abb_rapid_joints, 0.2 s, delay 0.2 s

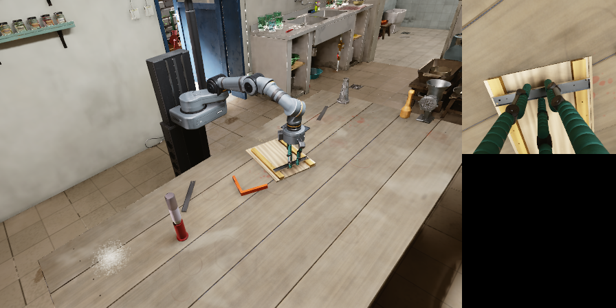R joints -58 58 69 43 -23 80 145, 651 135 801, 0 0 -100, 23 -97 0, 33. Torso joints 708. Base. Camera 1295 -756 1657, -64 51 -58, 68 73 -10
MoveAbsJ [-58.4,58.2,69.3,43.4,-22.9,79.9,144.6], vmax, fine, tool0;
g_MoveTo 33.4;
Set_torso [708.1];
Set_base [0.0,0.0,0.0];

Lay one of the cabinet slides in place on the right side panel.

MoveAbsJ [-58.7,58.5,69.5,43.5,-22.8,79.4,144.7], vmax, fine, tool0;
g_MoveTo 23.9;
Set_base [0.0,-0.2,0.0];
